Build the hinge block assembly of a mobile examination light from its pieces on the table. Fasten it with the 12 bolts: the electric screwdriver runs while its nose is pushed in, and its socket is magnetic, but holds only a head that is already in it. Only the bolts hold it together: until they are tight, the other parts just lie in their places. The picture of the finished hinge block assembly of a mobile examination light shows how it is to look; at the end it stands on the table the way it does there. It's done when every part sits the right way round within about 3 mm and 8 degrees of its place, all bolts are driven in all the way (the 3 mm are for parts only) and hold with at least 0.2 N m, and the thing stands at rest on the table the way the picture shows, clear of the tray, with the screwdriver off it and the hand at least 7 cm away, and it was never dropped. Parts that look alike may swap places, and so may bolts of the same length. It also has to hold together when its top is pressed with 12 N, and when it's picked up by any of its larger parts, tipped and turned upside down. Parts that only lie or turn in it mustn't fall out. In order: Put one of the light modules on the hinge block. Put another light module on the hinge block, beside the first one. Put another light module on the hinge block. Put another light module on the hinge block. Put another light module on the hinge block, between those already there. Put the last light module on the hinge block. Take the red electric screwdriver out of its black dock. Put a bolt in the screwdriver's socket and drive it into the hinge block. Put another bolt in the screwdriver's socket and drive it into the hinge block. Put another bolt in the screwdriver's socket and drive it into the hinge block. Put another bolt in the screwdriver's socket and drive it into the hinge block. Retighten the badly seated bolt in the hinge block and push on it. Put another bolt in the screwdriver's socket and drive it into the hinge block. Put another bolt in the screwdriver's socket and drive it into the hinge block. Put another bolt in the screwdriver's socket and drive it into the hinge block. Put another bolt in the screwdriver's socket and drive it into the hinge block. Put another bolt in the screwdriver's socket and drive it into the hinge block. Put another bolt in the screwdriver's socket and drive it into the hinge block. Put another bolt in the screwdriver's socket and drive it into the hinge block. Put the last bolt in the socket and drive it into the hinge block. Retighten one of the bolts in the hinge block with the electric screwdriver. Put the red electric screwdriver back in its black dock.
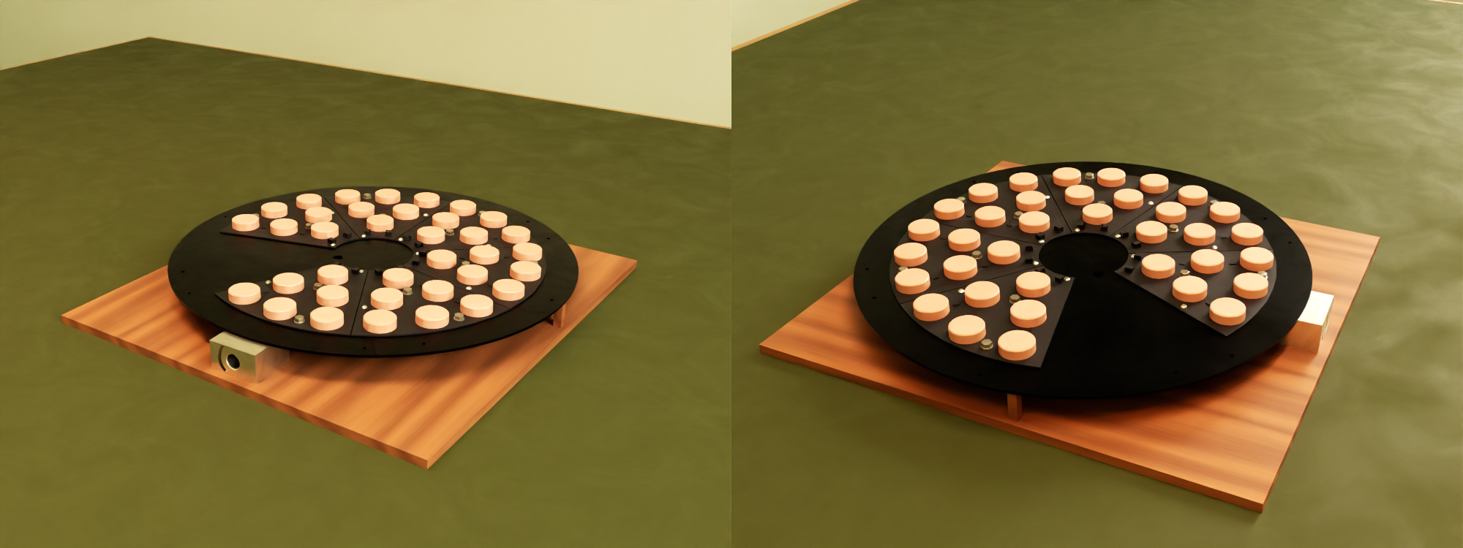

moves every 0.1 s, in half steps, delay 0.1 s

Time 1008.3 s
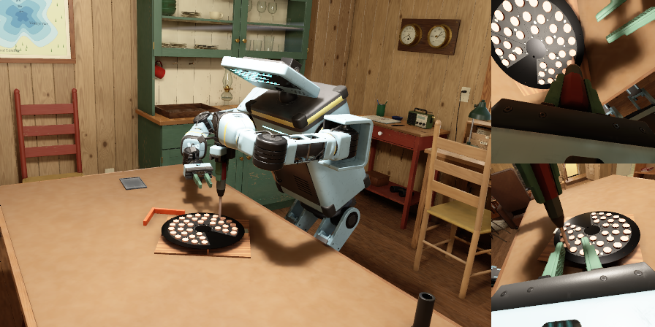C517 R468655656536526410407500462030e458618779 L483641639500600500546500589032e520593571

hold
hold
L501510502
hold
hold
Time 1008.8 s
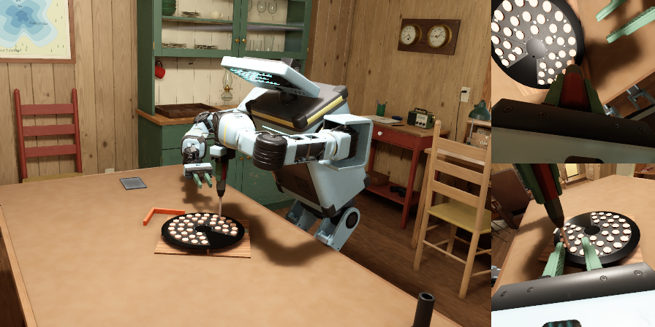C517 R468655656536526410407500462030e458618779 L483641639499600500546501589032e520593571

hold
hold
hold
hold
L500510500
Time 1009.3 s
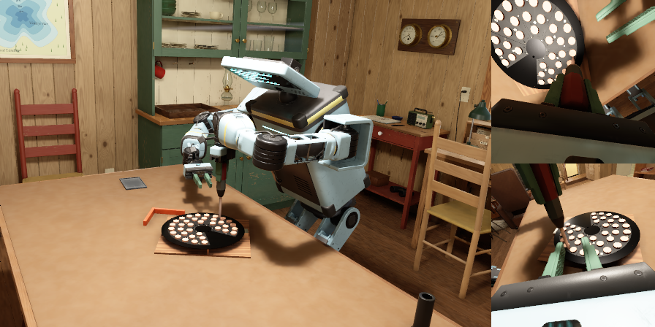C517 R468655656536526410407500462030e458618779 L483641639499600500546501589032e520593571

hold
hold
hold
hold
hold
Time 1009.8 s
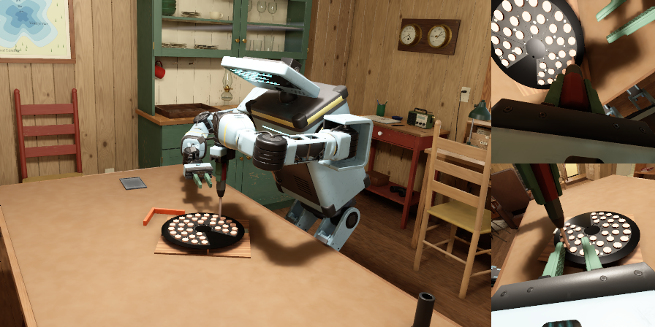C517 R468655656536526410407500462030e458618779 L483641639500600500546500589032e520594571

hold
hold
hold
hold
hold
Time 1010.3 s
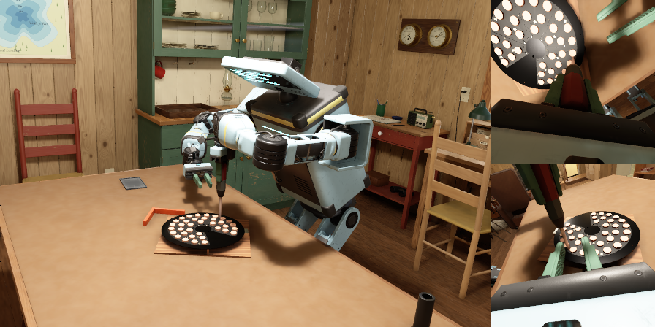C517 R468655656536526410407500462030e458618779 L483641639500600500546500589032e520594571

L498508501
hold
hold
hold
hold
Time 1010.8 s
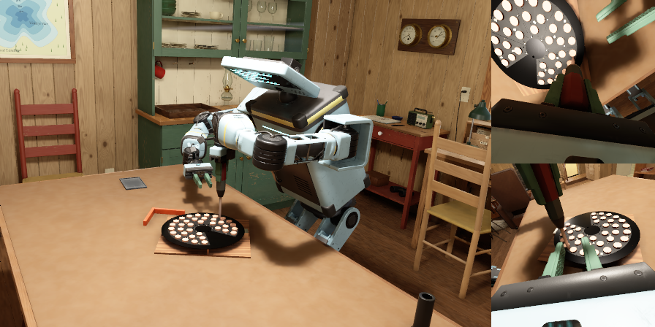C517 R468655656536526410407500462030e458618779 L483641639500600500546500589032e520594571

hold
hold
hold
hold
hold
